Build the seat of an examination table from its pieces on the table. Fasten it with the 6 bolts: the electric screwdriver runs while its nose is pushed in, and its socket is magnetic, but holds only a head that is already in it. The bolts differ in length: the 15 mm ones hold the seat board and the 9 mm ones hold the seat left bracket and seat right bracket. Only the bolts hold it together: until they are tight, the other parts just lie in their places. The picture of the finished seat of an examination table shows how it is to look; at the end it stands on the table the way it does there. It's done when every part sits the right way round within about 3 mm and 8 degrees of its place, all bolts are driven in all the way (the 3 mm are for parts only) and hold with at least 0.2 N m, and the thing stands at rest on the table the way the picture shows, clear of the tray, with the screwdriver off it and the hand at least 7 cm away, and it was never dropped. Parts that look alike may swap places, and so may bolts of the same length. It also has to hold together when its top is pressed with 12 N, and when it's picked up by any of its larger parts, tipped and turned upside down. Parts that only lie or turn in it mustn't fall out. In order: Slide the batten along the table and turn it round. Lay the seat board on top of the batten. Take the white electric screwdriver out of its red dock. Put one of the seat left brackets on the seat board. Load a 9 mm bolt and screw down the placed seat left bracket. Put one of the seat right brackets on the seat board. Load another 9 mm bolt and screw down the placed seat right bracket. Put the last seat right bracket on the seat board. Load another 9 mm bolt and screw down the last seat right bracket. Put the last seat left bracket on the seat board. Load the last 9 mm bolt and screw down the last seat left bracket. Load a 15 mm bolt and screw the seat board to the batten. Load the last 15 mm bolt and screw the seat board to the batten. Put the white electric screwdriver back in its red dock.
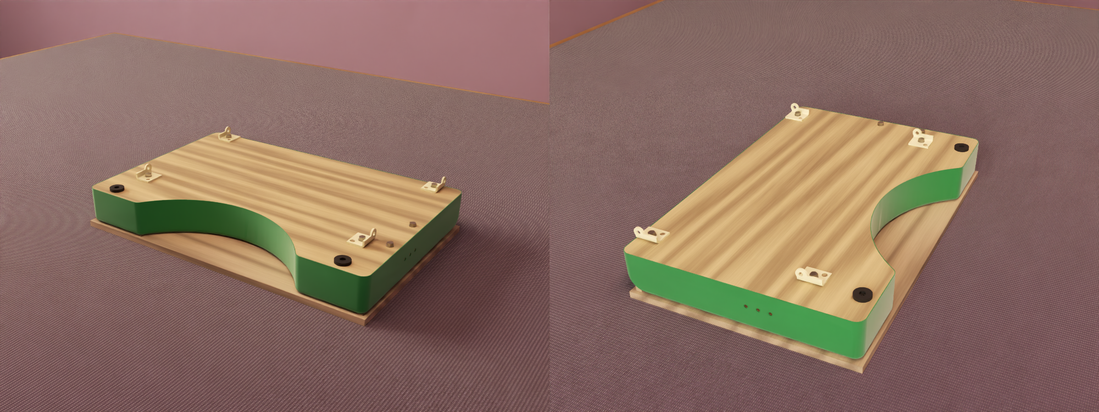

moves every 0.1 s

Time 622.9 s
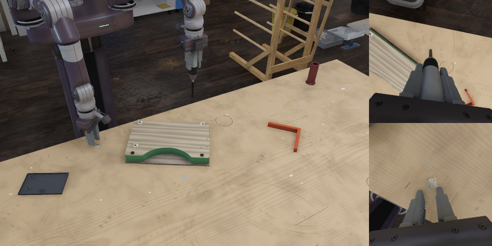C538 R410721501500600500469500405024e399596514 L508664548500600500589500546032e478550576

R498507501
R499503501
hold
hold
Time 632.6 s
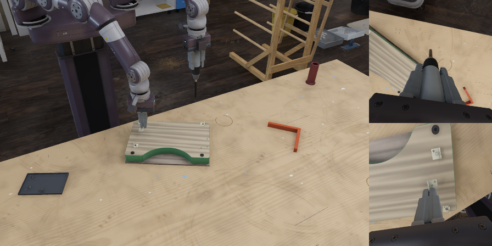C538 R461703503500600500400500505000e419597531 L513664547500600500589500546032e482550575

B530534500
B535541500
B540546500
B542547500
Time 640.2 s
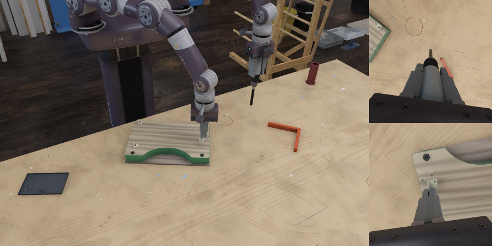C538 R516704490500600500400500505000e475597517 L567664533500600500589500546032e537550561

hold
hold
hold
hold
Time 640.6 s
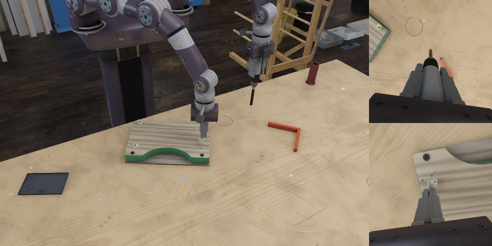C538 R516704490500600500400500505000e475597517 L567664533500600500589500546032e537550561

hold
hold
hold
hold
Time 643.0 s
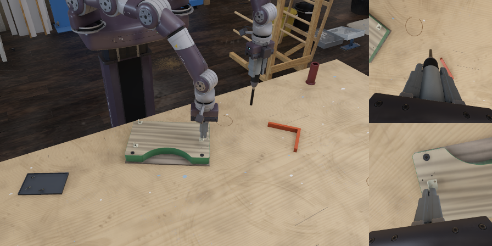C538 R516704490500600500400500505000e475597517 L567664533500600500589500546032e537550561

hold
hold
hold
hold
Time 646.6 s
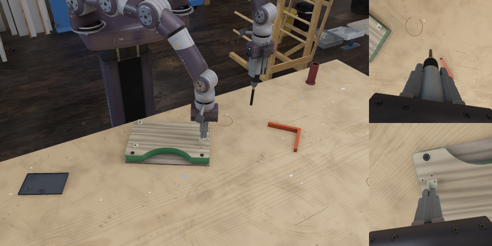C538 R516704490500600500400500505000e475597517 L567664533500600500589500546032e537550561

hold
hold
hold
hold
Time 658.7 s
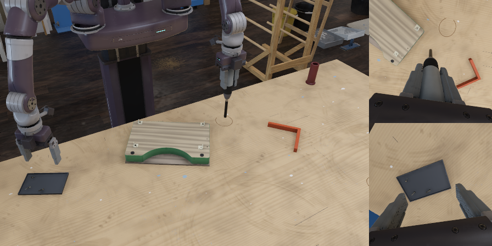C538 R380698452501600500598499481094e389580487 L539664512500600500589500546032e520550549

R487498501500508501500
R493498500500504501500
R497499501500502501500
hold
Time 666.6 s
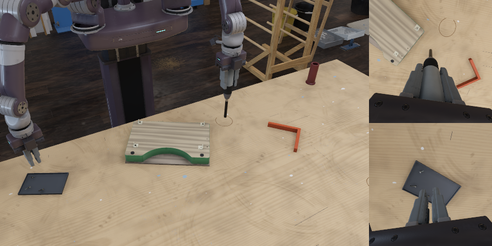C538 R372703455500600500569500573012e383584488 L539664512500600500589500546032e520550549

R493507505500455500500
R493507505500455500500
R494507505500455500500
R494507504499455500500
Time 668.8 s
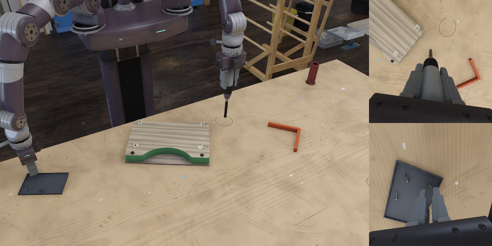C538 R366717458500600501445499584012e378598488 L539664512500600500589500546032e520550549

R499499500499501502503e500498496
R496501499497502505500
R493504497495502508496
R491505496493503511500 L500499502
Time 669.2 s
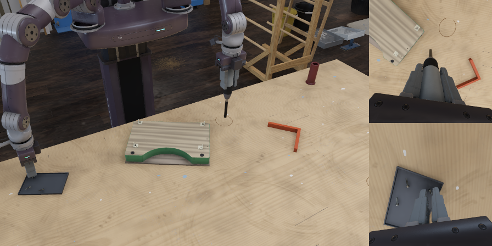C538 R363719457491600496448499585011e379598487 L539664512500600500589500546032e521550548

R492504495493503510500
R495504496495502507500
R496504497497501504500
R499505499498500502500
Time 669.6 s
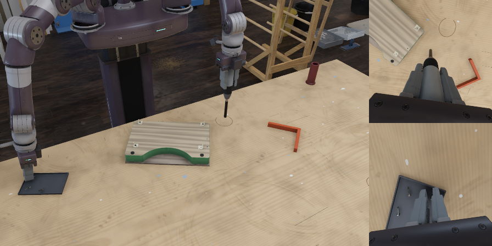C538 R361721455482598490450500587011e382601488 L539664512500600500589500546032e520550548

R500504501499500501503
hold
R500499501500500500496
hold
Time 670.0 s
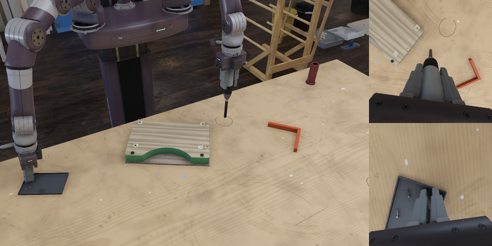C538 R361722455482598490450500587010e382603488 L539664512500600500589500546032e520550548

R501499501500500500497
hold
hold
hold
R500499502500500500497
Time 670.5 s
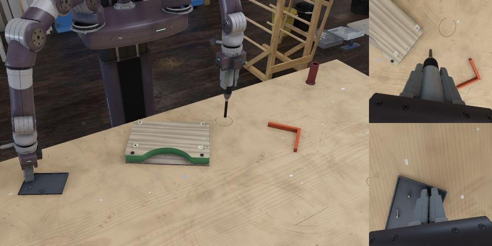C538 R361722455482598490450500587006e382603488 L539664512500600500589500546032e520550548

hold
hold
R500499501499500500506
hold
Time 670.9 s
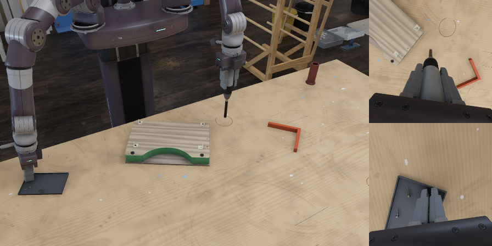C538 R361722455482598489450500587006e382603488 L539664512500600500589500546032e520550548

hold
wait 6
R501499501500501500490
R501499501500504500500
R502498501500508500500
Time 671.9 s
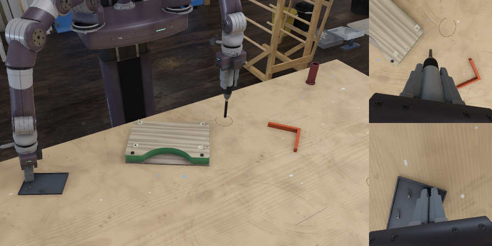C538 R361722455482598490454500589006e382603488 L539664512500600500589500546032e520550548

R502498500500512500500
R502498500500515500500
R503499500500517499500
R503498500500516500500
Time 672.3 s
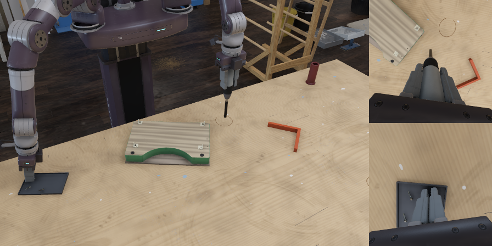C538 R362722454481598495476500597006e384604488 L539664512500600500589500546032e520550548

R502498500500516500500
R502498499500515500500
R502498499500512500500
R502499501500509501500
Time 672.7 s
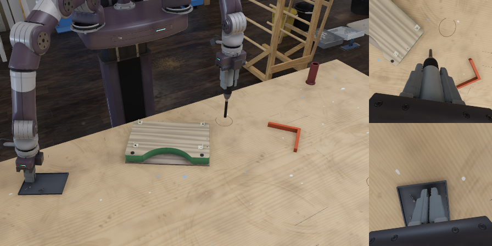C538 R363722453480598499495500600006e385605487 L539664512500600500589500546032e520550548

R501499501500506501500
R501499501500503500500
hold
R500499501500501500515
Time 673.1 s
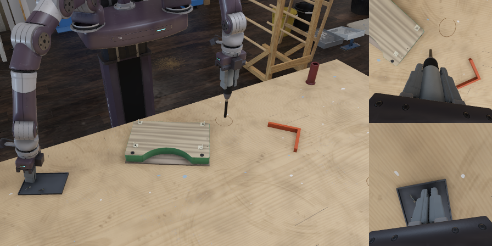C538 R363722453479598500500500600011e386606487 L539664512500600500589500546032e520550548

R500499501500501500505
R501497501
R502492501500498498500
R504489502500496496500
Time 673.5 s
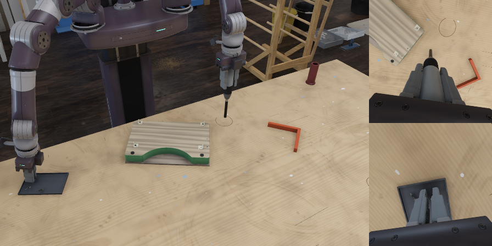C538 R364720453481598500498500600011e386604487 L539664512500600500589500546032e520550548

R508491503501494491500
R511496504502492488500
R511498503501492487500
R510498502501493489500
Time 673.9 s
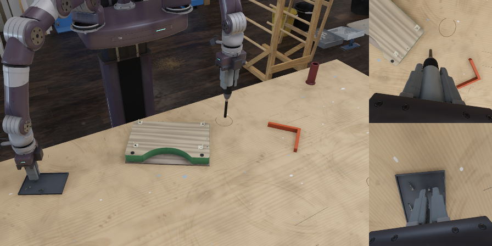C538 R368719454497600500488499599011e382601487 L539664512500600500589500546032e520550548

R508499501500495492500
R506499501500497494500
R504498502500498496500
hold
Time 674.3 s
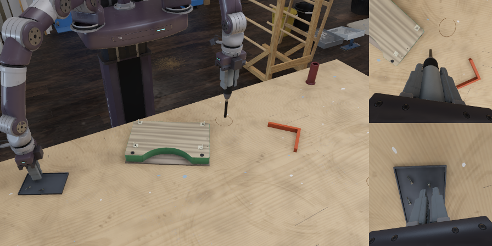C538 R370719454504600501483500599011e380602487 L539664512500600500589500546032e520550548

R501498501
hold
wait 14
R500500502500498500503
R501504502500494499500
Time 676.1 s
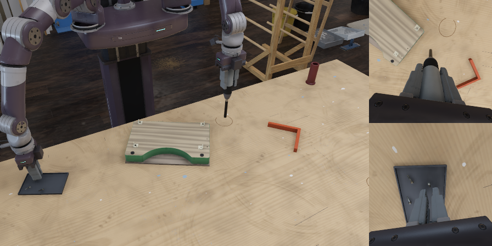C538 R370719454505600501482500598012e380602487 L539664512500600500589500546032e520550548

R501507502500492499497
R500507503500493500500
R499506503499495500500
R500505502499498500500
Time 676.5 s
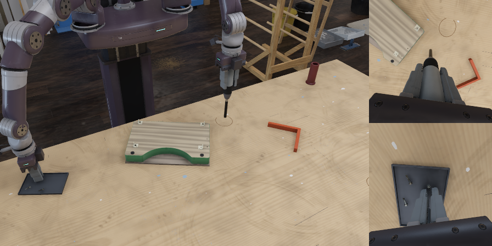C538 R370722455505600501472500596009e380605488 L539664512500600500589500546032e520550548

R501504501
R501501501
R501501501500500500491
hold
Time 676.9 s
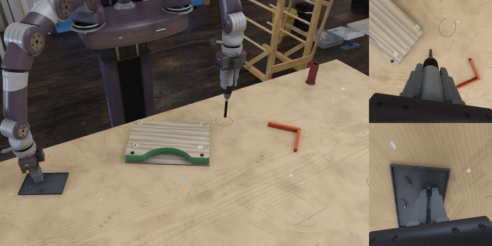C538 R370723455505600501472500596002e380606488 L539664512500600500589500546032e521550548

hold
hold
hold
hold
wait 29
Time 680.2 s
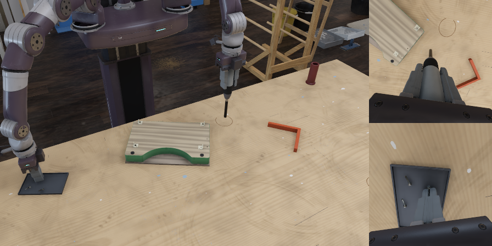C538 R371723455505600501472500596002e380606488 L539664512500600500589500546032e520550548

hold
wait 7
R500496502 L497499500499500501500
R500485502 L490499498496500504500
R503474502500503500500 L481500496492500507500
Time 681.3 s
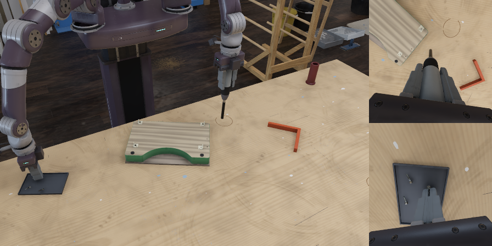C538 R371719455505600501473501596002e380603488 L536664511496600496589506546032e520549549

R513468506501510498500 L473500494488500511500
R525470509503519496500 L467501494486500513500
R539480511505530495500 L466501492486500513500
R548490513507537494500 L466502492486500514500
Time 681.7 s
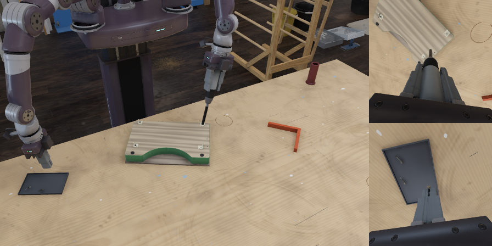C538 R383709458511599503507497600002e385591487 L521665507478595478585530543032e519549550

R552495515508539493500 L465502492486500514500
R553497516509539493500 L466501493486500513500
R553497516510539493500 L472501493487500512500
R554496515511539494500 L480503493489500510500
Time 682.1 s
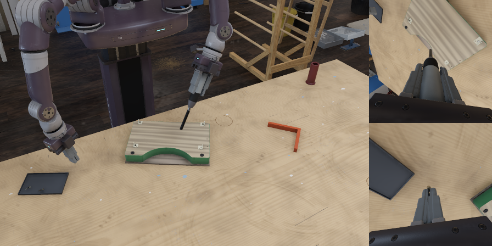C538 R406708464522597506560482578002e395587485 L508667504462584461578552535032e518554551

R554496515512538494500 L489505493491500507500
R553495513513538495500 L495505495494500505500
R551495513514537495500 L498503497497500503500
R549495513514536495500 L498501499498500502500
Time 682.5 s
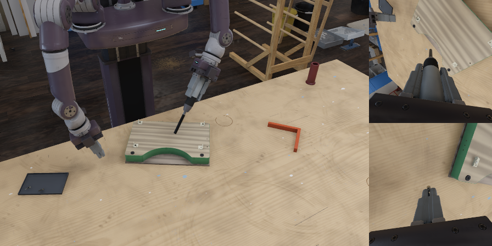C538 R428707469532594509589467530002e407586485 L506670501457578455574559531032e520559550

R548495514515536495500
R549496515516536496500
R548497514517534496500
R548497514518534496500
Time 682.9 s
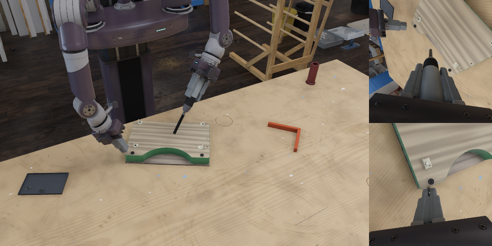C538 R449706474542590512588462473002e419587485 L505670501456578454574560531032e520560550

R546497513519533497500
R545497512520533497500
R545496513520532497500
R544496514520531497500
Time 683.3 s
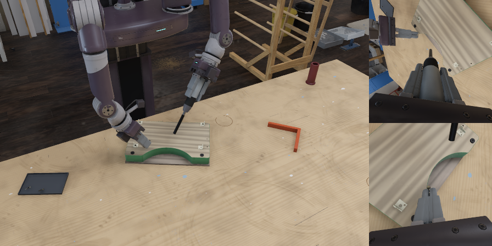C538 R468705479552584515563475426002e430589487 L505670501456578455574560531032e520560550

R541497512519528498500
R534500510517523498500
R525501508512516499500
R516501506508510499500
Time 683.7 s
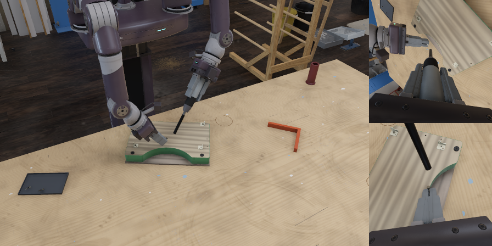C538 R481705483558580517537492408002e439592490 L506670501456578454574560531032e520560550

R509499505504506499500
R505499503502504499500
hold
hold
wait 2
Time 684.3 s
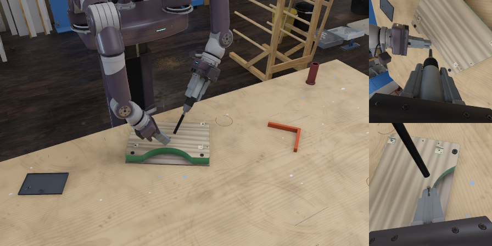C538 R483705483559579516533495406002e441592490 L506670501456578454574560531032e520560550

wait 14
R502497501
R506493501
R507492502
R505492502501500500500
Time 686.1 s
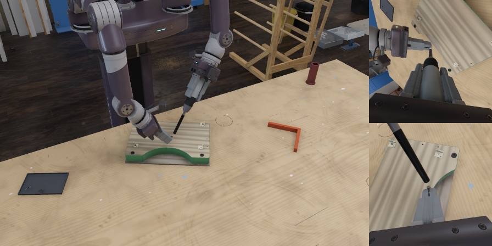C538 R485703484559579516533495406002e442591491 L506670501456578454574560531032e520560550

R503493501
R502495502
R502496502
R501496503
